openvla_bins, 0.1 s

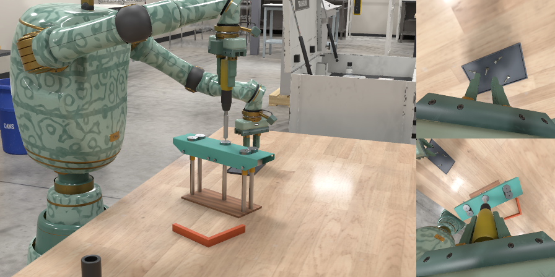R 50 -156 1661, -1 97 26, 57 22 -79, 34. L 146 51 2063, -1 96 26, -84 13 -53, 26. Base. Camera 635, 1 -97 -26

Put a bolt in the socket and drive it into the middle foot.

128 128 128 128 128 128 56 128 128 128 128 128 128 60 128 128 128
